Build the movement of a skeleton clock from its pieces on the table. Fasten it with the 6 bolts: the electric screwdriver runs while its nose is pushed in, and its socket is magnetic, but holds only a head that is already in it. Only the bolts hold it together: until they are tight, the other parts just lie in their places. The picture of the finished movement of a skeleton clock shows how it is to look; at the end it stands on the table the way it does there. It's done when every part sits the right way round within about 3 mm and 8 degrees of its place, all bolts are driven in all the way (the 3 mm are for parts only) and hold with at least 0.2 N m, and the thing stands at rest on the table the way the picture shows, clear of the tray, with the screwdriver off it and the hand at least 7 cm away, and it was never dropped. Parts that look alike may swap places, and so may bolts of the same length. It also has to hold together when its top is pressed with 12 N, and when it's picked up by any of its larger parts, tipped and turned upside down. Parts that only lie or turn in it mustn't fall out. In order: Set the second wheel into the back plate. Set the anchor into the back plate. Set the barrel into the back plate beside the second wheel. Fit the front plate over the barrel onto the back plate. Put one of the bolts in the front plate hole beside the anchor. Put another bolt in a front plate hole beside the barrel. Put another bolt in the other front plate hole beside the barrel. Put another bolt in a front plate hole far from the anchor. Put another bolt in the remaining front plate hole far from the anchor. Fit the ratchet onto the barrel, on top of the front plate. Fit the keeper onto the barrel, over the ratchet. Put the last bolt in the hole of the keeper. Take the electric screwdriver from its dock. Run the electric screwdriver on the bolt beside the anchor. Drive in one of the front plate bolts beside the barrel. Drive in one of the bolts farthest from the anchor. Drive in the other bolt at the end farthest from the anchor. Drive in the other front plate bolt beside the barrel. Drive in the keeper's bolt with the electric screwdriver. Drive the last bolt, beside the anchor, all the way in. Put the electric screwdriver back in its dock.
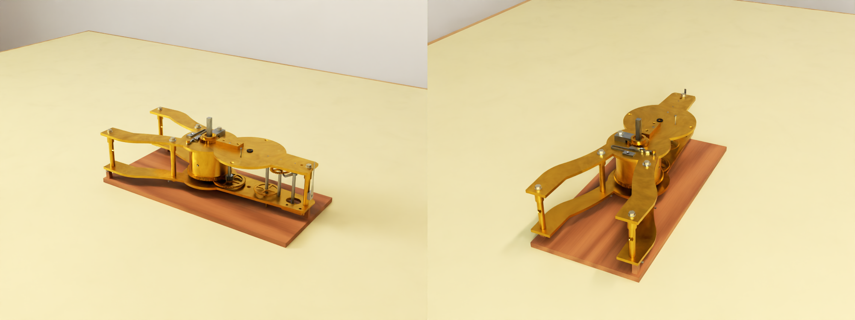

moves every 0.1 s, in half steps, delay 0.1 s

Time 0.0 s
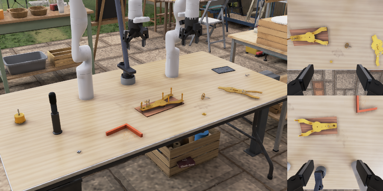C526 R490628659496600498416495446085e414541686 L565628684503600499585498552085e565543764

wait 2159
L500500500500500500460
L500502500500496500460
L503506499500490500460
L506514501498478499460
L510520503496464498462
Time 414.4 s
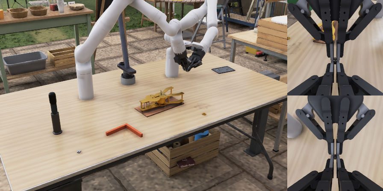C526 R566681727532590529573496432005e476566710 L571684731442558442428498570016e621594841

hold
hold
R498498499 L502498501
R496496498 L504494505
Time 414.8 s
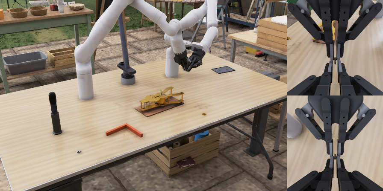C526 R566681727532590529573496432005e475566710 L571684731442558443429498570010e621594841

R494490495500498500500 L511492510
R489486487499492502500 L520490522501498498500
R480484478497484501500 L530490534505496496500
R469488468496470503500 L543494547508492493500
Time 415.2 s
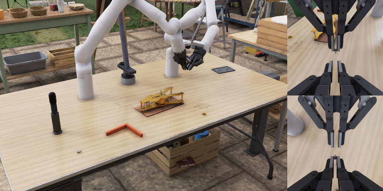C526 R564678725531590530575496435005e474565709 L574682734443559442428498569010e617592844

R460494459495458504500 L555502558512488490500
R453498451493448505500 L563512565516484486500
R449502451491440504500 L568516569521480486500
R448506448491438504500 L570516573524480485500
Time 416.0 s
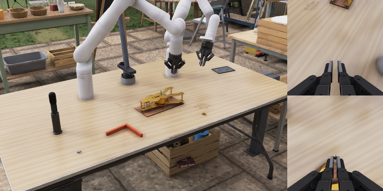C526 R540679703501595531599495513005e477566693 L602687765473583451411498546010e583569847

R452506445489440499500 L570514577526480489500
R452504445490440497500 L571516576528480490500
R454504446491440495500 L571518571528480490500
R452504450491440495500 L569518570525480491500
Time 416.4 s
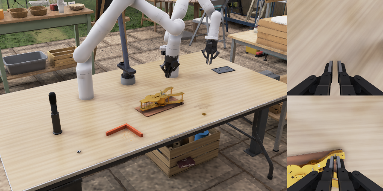C526 R529680690491597523583495555005e475565689 L617690781486593465405497531010e580563840

R451504452491442495500 L569516570524480492500
R452506450494444495500e467478469 L565516570526480493500
R453508448494444495500 L563516569528480494500
R456504446495444493500 L561516568528480494500
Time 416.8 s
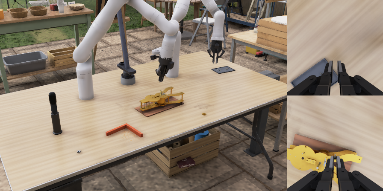C526 R518682678488598513552495585005e468560684 L630693796494598480401498516010e584560833

R458504451496444491500 L560514567527482496500
R459504449496444491500e453478460 L555514563524482497500
R456504450497442492500e446482440 L553514559522484498500
R455504447500440491500e440484430 L539512545516488499500
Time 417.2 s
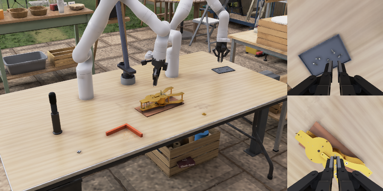C526 R509683666490599506511496599005e459556676 L642696810498600497400498502010e591559826

R455504447501440489500e433488429 L525508529512494499500
R454504446500442491500e431492425 L511504513507496499500
R453502444502444492500e426496425 L504502505
R458506446504448493500
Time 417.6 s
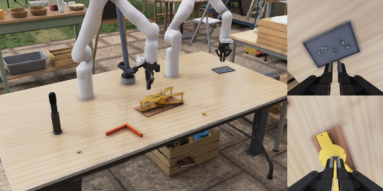C526 R501684655494600502472496596005e448554664 L645697814498600502400498498010e594560825

R464514456505452494500e451504452
R474522468503464495500
R481526476502478496500
R490524488501490498500
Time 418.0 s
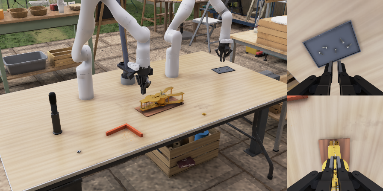C526 R494688645498600504443496582005e437555652 L645697814498600502400498498010e595560825

R496518495500496500500
R498512499
hold
hold
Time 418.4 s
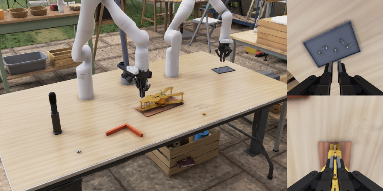C526 R494691644498600504441496581005e438556651 L645697814498600502400498499010e595560824

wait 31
R500502500
R500506500
R500512500
R502514501
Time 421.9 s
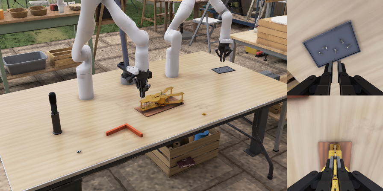C526 R494692644498600504441496581005e438557650 L645697814498600502400498499010e595560824

R502514501
R500510500
R501508498
R500504500
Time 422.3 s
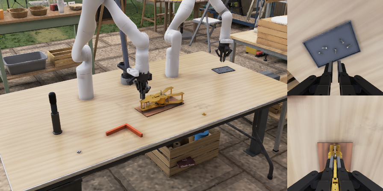C526 R494694644498600504441496581005e440558649 L645697814498600502400498499010e595560824

R499504502
hold
R500502500
hold
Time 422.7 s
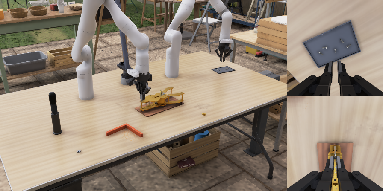C526 R494695644498600504441496581005e440558649 L645697814498600502400498499010e595560824

R500502500
hold
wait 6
R500502500
R500504500
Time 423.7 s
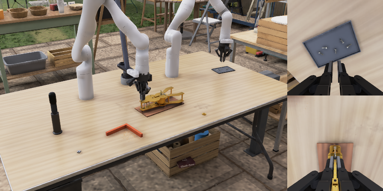C526 R494695644498600504441496581005e440558649 L645697814498600502400498499010e595560824

R500506500
hold
R499502502
hold
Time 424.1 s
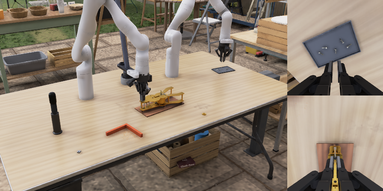C526 R494696644498600504441496581005e441559649 L645697814498600502400498499010e595560824

hold
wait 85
R500500500500500500514
R500500500500500500505
hold
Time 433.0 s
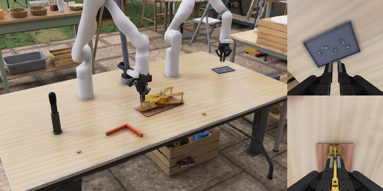C526 R494696644498600504441496581005e441558649 L645697814498600502400498499010e595560824

hold
hold
R500496500 L500504500
R500490500 L498510499500498500500
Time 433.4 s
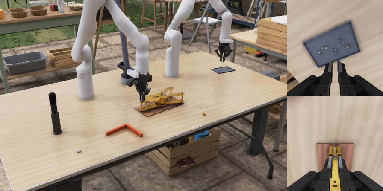C526 R494696644498600504441496581011e441558649 L645697814498600502400498499010e595560824

R500480500 L498522499500494500500
R499472502 L497532501500490500500
R498466504 L497540501502490501500
R499464502 L500538500500490500500
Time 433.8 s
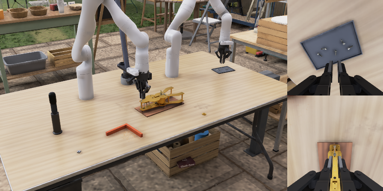C526 R494692645498600504441496581011e438556651 L645702814498600502400498493010e599563824

R500468500 L500532500500492500500
R501480498 L497526501
R501490498 L501520498
L500516500
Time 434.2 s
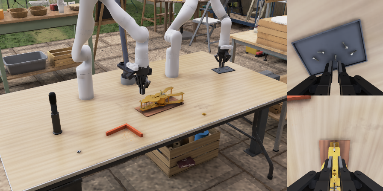C526 R494686645498600504441496581011e435554653 L645709814497600502401497489010e604566825

L500512500
L498508499
hold
hold
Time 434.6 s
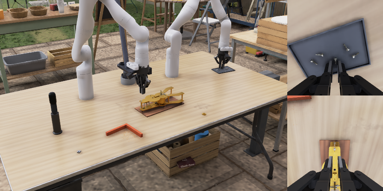C526 R494686645498600504441496581011e435554653 L645711814497600502401498489010e605566824

L500502500500500500490
hold
hold
hold
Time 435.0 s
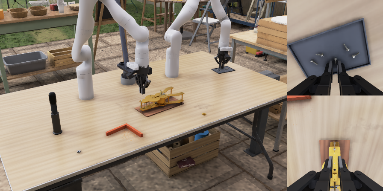C526 R494686645498600504441496581011e435554653 L645711814498600502401498489002e605566824

hold
hold
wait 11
R500500500500500500505
R503500504500504500500 L500498500
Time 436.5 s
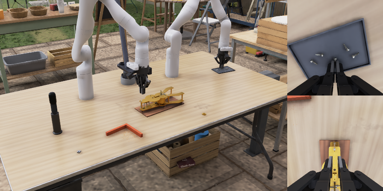C526 R494686645498600504441496581011e435554653 L645711814498600502401498489001e605567825

R509498509499510502500 L500490500
R518496518498520504500 L500480496498500499500
R526494527498534504497 L497470489496504500500
R532494537497544505500 L484468474491508500500
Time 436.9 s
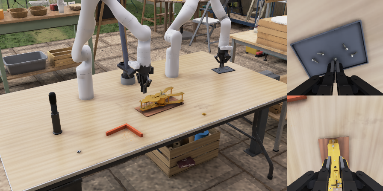C526 R497685649497600504454495589016e439554656 L644707813498600501401498490002e602564825

R539492547496552507500e560498558 L470468453485514499500
R545492553498558508500e567498578 L456474434478518500500
R546488554498560508500e567502580 L449478421472522501500
R543488552500558509500e560508572 L446480418471524503500
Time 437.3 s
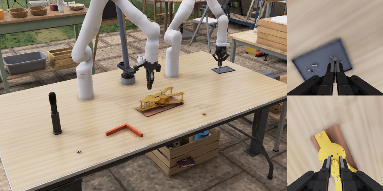C526 R505683660493600504495495600016e452554670 L636701800498599487400498503001e593562830

R541490551500554509500e553512566 L446482418471524503500
R539492547501554507500 L447482420471524503500
R539492550501554507500 L441482422472522506500
R540492548503554508500 L435480426474522507500
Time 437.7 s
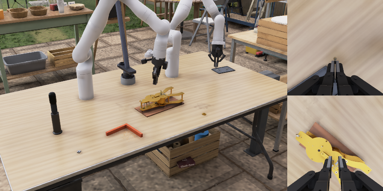C526 R513680672490599509536496593013e462557680 L625698784491595470402498521002e588565838

R544490550505554507500 L432478426473522508500
R546490546505556507500 L431478430473522508500
R547488547506556505500 L429476429472522510500
R547490547506556505500 L428474426474522511500
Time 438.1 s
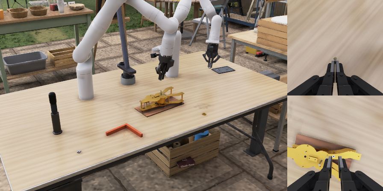C526 R522678683489598515567496574013e468560683 L613694771482588457406498535001e587569844

R547490547507556504500 L425478423476522512500
R546492551507558504500 L424482420476522512500
R547490552508558502500 L423482426477522513500
R545492553510556503500 L424482433480520512500
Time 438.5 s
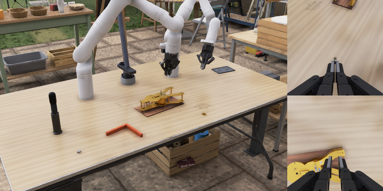C526 R534675696496597525594495534013e473564687 L595689752465576446415498552001e596579850

R546494551508558502500e508502524 L423482435479520514500
R547494552509560500500 L419480435479520514500
R546492554510558498500 L426482439482520513500
R545490548508558497500 L434484445485516512500
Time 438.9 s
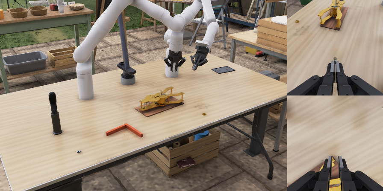C526 R546674707507595530600496491013e474564692 L579686739450565443424498565001e611590848

R546488551508556497500 L448488457487512511500
R547490549506556497500 L466492471492508507500
R544492546507554495500e488490548 L482496484495506504500
R542494545507550495500
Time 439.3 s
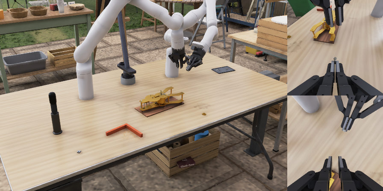C526 R555672717519594530590496456013e473563697 L571684732442558443428498570001e619596844

R537502537505544496500 L499500497
R529512531502530496500
R520518522502518496500e502504513
R512518511
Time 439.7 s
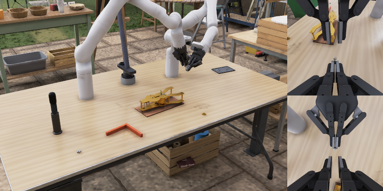C526 R564673724529592526574495433013e472562706 L571684731442558443429498570001e621597843

R505514507
hold
hold
hold
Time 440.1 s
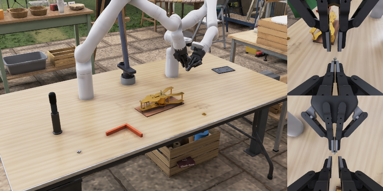C526 R565676726530592526573495431013e473563707 L571684731442558443429498570001e621597843

hold
hold
hold
hold
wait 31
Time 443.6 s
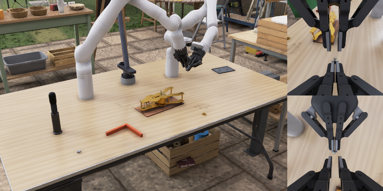C526 R565675725531592526573495431013e473563706 L571684731442558443429498570001e621597843

hold
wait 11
R500502500
R501504503
R500512504503500499500
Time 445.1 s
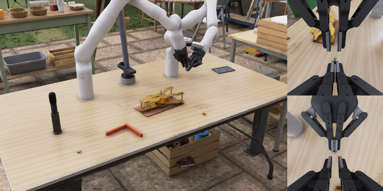C526 R565676725531592526573495431013e473563707 L571684731442558443429498570001e621597843

R503520508504500497500
R503522504
R504516505
R505510503
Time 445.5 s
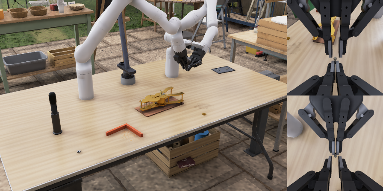C526 R566680727532591527573496431013e475565706 L571684731442558443429498570001e621597843

R504506505
hold
hold
R500500500
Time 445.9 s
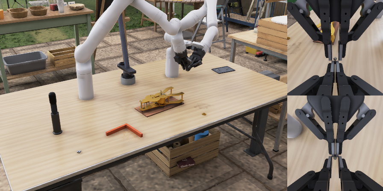C526 R566680727532591527573496431013e475565706 L571684731442558443429498570001e621597843

R500500500500500500487
hold
hold
hold
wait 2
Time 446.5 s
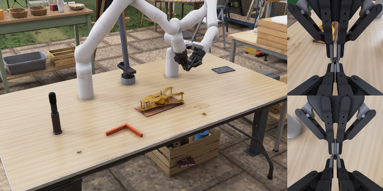C526 R566680727532591527572495431006e475565706 L571684731442558443429498570001e621597843

hold
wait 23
L500500500498500499514
L500500500498500499504
hold
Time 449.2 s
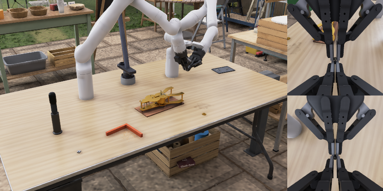C526 R566680727532591527572495431006e475565706 L571684731442558442429498570001e621597844

hold
hold
hold
hold
R498496499 L504496505
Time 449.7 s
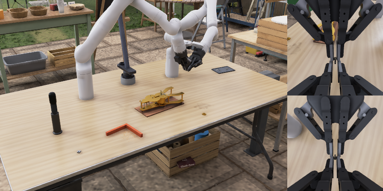C526 R566680727532591527573496431006e475565706 L571684731442558442429499570010e621598844

R494492495 L510492512
R486484484499500502500 L520488522503496499500
R476482472495500504500 L531486532505492498500
R462490451492498507500 L547492545507486495500
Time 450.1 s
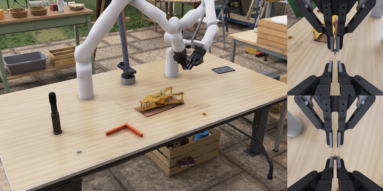C526 R564678725531591527572496431006e474564706 L574682735443559442427498569010e617596847

R448502435487496511500 L559502556512478490500
R439510418485496515500 L567512562517468489500
R436510415483498516500 L574518566523462487500
R433514416483498516500 L577520572524460488500
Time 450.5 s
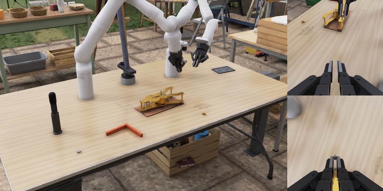C526 R553679710523596519574495433006e470561704 L586682747459568439415497553010e597586855

R435512417483496516500 L577518577524460488500
R433514413482496518500 L577518577525458491500
R432512410482496518500 L576518576527458492500
R433516417483498516500 L578518575528460494500
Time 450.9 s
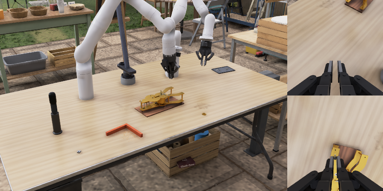C526 R536683690510599505577496436006e467559702 L604686765486583445402497521010e574570851

R442522429485498512500 L578518575527460496500
R458528451488498510500 L577514577528458499500
R474532468492498507500 L577512577528458499500
R487528486 L579516577529460501500
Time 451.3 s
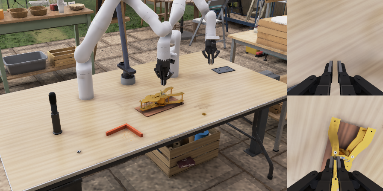C526 R527688678503600497578496438006e468559701 L620689782501592461401497490010e572560839

R496518495 L577520574529460506500
R500508500 L577518572528460508500
L576514571528460508500
L573516572527460509500
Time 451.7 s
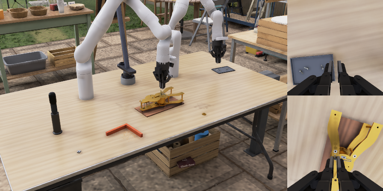C526 R526691678502600497578496438006e469560701 L636693797505598480408497461010e582556826

L570520568526460511500
L566520564523462512500
L559516556520468513500
L541512542515478510500
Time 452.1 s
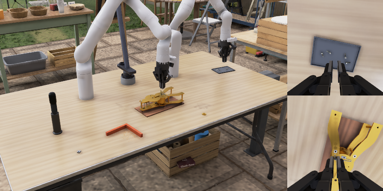C526 R526691678503600497578496438006e469560701 L648695809501600495421498438010e594557819

L526510525510486507500
L510506512
L502504501
hold
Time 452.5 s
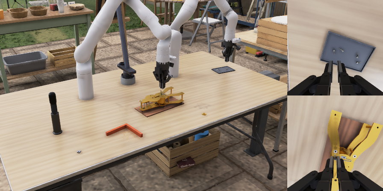C526 R526691678503600497578496438006e469560701 L653697814497600500427498431010e602561816

hold
L500500500
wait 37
R500504500
R501508498
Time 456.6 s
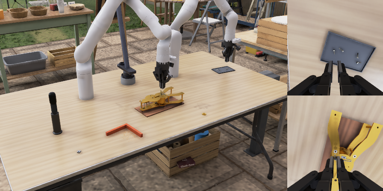C526 R526691678503600497578496438006e470560701 L653697814497600500427498432010e602561816

R500514500
R500516500
R500516500
R500512500
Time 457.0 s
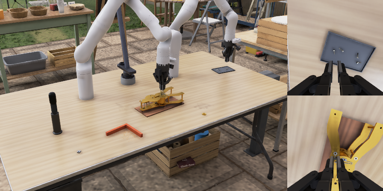C526 R526694678502600497578496438006e471562701 L653697814497600500427498432010e602561816

R499506502
R499504502
R501504503
R501504503
